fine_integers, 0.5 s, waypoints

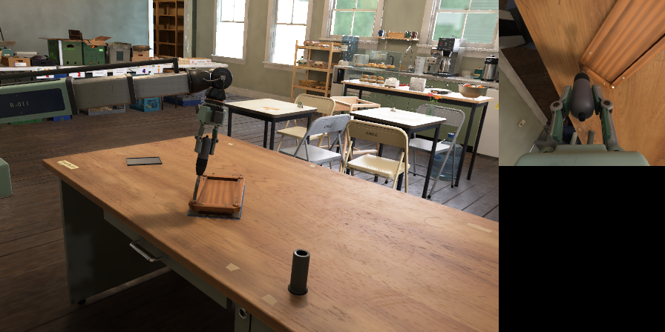R 665 -306 213, -23 -2 -97, 95 -20 -23, 34. Base. Camera -147 -1303 578, 68 66 -31, 71 -70 6
66511,-30558,21273,-23183,-18904,2920,3421,0,0,0

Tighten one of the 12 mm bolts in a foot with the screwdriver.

64416,-30744,21397,-26126,-16324,1704,2438,1,0,0
